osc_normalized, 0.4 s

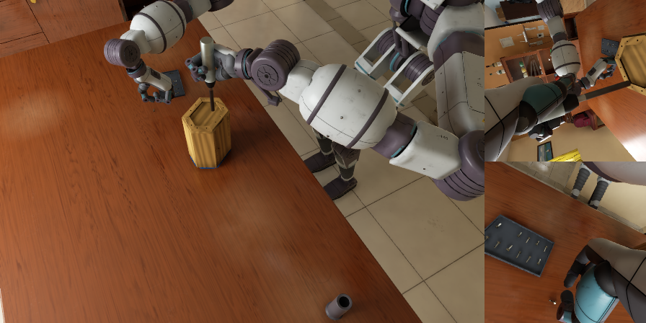R 821 -228 46, 25 -6 -97, -91 32 -26, 0, tips 24 44 133, 27 73 135, 9 54 93. L 791 79 399, 89 -24 -39, 27 96 3, 0, tips 83 -118 97, 31 -51 97, 8 -43 81. Base. Camera 962 710 1008, -26 -49 -83, -89 46 1

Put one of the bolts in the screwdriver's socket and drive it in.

[0.002, 0.010, -0.034, -0.075, -0.067, 0.409, 1.00, 0.000, 0.000, 0.000, 0.000, 0.000, 0.000, 0.000, 0.000, 0.000, 0.000, 0.000, 0.000, 0.000, 0.000, 0.000, 1.00, 0.000, 0.000, 0.000, 0.000, 0.000, 0.000, 0.000, 0.000, 0.000, 0.000, 0.000, 0.000]
